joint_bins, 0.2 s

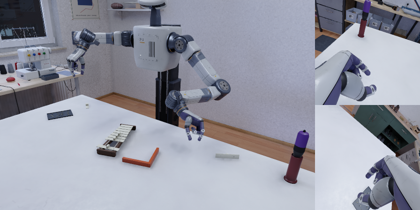R joints 89 57 -81 123 60 -82 67, 520 -200 293, 0 0 -100, 100 0 0, 23, tips 15 20 124, 15 73 125, 6 44 74, -10 40 66, -21 39 60. L joints -1 48 -12 110 -13 -99 154, 470 532 110, 66 38 -65, 50 -87 0, 13, tips 15 -27 125, 16 -67 126, 6 -43 74, -10 -40 66, -21 -39 60. Torso joints 708. Base. Camera 1266 907 617, -75 -54 -38, -59 81 1

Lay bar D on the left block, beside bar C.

128 128 128 127 129 128 127 62 128 128 128 128 128 128 128 128 128 128 128 128 128 128 128 89 118 170 137 120 148 116 35 128 128 128 128 128 128 128 128 128 128 128 128 128 128 128 127 128 128 128
